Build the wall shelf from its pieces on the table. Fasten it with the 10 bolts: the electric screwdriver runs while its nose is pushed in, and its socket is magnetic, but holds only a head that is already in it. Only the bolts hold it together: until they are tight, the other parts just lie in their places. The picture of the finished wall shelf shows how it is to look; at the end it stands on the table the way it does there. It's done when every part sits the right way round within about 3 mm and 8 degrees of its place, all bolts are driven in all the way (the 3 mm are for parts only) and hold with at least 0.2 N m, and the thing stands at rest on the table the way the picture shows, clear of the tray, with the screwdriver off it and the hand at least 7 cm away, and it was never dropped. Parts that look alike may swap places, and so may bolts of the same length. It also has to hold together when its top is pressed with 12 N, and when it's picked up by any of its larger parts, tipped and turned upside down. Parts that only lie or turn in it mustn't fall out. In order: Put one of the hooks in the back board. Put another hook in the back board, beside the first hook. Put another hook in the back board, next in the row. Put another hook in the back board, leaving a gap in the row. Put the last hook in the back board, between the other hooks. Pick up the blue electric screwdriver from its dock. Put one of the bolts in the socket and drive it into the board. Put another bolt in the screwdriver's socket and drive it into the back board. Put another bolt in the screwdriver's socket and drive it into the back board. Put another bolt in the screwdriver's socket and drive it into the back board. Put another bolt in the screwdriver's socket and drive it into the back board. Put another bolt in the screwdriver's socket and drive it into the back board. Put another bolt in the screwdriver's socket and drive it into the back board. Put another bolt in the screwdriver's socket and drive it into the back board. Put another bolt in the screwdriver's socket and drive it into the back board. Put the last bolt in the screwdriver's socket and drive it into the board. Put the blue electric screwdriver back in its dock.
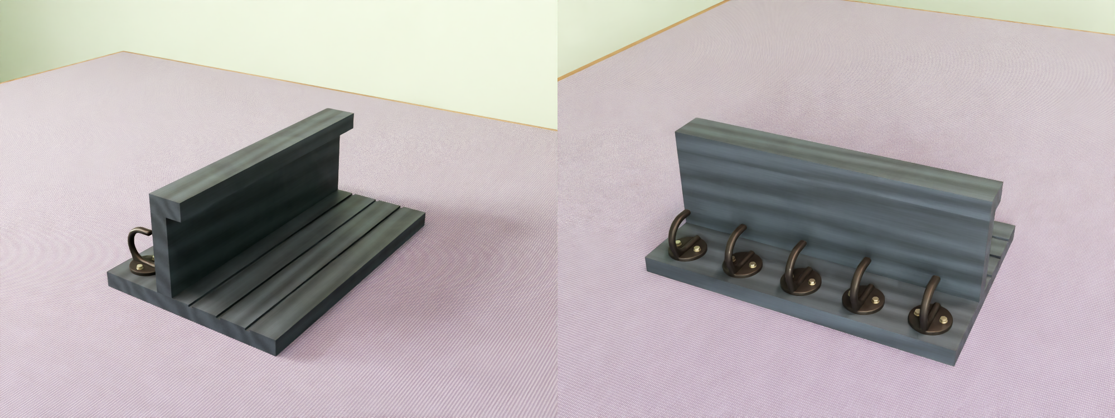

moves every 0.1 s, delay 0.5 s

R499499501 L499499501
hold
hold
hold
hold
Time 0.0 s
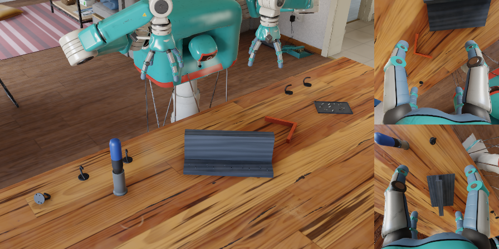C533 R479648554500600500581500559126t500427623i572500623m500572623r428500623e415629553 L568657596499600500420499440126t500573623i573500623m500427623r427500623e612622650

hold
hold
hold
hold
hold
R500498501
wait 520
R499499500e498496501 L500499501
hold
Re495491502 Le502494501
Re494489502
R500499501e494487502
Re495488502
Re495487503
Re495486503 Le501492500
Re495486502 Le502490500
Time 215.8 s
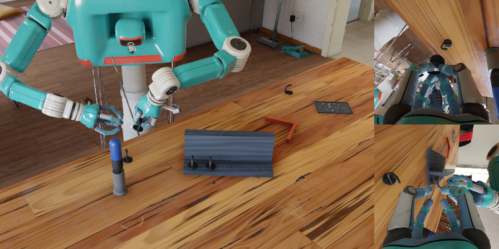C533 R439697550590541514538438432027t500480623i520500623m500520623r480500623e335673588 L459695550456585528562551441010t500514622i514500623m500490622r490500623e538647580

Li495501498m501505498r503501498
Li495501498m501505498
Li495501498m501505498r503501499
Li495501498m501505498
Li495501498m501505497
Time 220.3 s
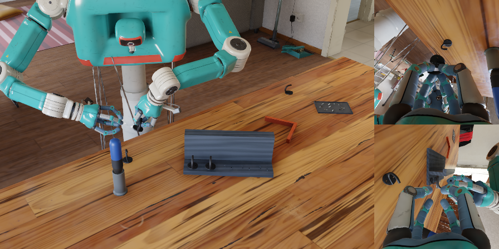C533 R439697550590541514538438432027t500480623i520500623m500520623r480500623e335673589 L459695550456585528562551441010t500513622i514500623m500490622r490500623e538647580

R501504507470484518500 L544495487499502494500m502505497
R501504507471483518500 L544497489499502494500i495501498m502505498
R502504507473481519500 L544501489499503494500m502505497
R502505507475479521500 L544505488499503494500m502505497
R503505507477478522500 L543511488499502494500m502505497
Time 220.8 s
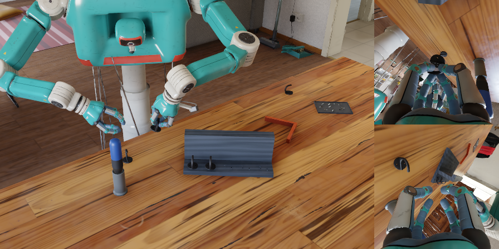C533 R440699552580560505558425469027t500480623i520500623m500520623r480500623e334667584 L476693545463588529564547439010t500513622i514500623m500490623r490500623e546642582

R503506508479477522500 L542516489499502494500i495501498m502505498
R503506508481477523500 L540518491500503494500i495501498m502505498
R503506508483476524500 L540519491500503494500i495501498m502505498
R503506507486476525500 L539521491499502494500m502505497
R504507506488477524500 L536522492499502494500m502505497
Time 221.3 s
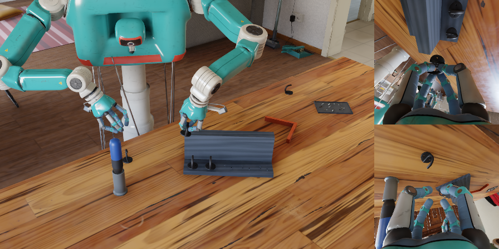C533 R440703555554583489582450530027t500480623i520500623m500520623r480500623e340660574 L501693538475592529565538435010t500513622i514500623m500490622r490500623e553637584

R503511503492483518500 L528520496499502496500m502505497
R502516500496490511500 L519518500499501497500i495501498m502505498r504500498
R501518500499495505500 L510519504i495501498m502505498
R500516500 L504521507i495501498m502505498
R500509501500500500500 L501519508m502505497
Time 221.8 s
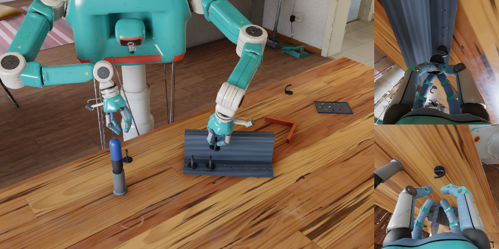C533 R441708559522594475567504574027t500480623i520500623m500520623r480500623e358653562 L524705532486595529566531432010t500513622i514500623m500490622r490500623e552638584

L500514507m502505497
L500507504m502505497
R499498501 Lm502505498
L500498501m502504498
Li495501497m502504498
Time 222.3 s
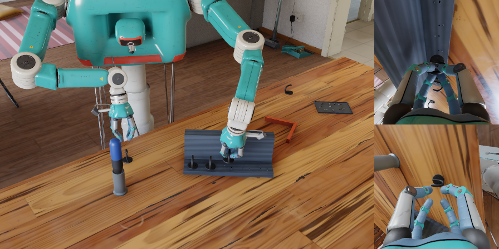C533 R442717559509595471550521584027t500480623i520500623m500520623r480500623e368653560 L534717532491595529566527430010t500513622i514500623m500490622r490500623e550643585

Li495501498m502505498
Li495501498m502505498
Li495501498m502505498
Li495501498m502505498
Lm502505497
